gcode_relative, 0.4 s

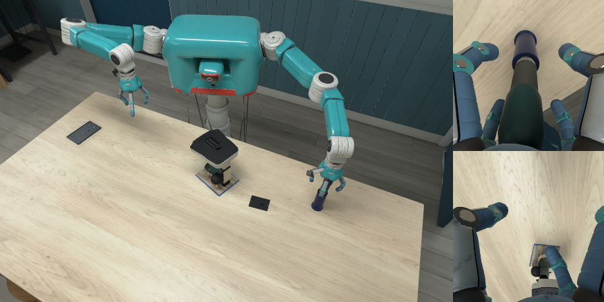R 335 -292 297, 1 0 -100, -20 98 0, 61, tips 0 -37 124, 96 0 109, 0 38 123, -96 0 109. L 582 486 153, -3 0 -100, -34 -94 1, 83, tips 0 49 123, 48 0 123, 0 -48 123, -48 0 123. Base. Camera 1287 197 1079, -67 -8 -74, -10 99 -1

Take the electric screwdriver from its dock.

T1 G91 G1 X-5.2 Y-34.0 Z4.1 A-0.2 B0.0 C-10.0 S61.5
